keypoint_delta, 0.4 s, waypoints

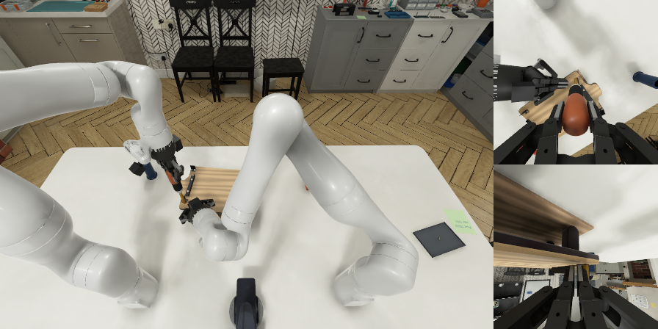R -191 709 392, -46 59 67, -82 0 -57, 3. L -231 555 419, 0 100 -1, -76 0 65, 34. Camera 1581, 0 77 63, 100 0 0

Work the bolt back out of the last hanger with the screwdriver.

R500500500504500503496500497 L501500500506499494491499506
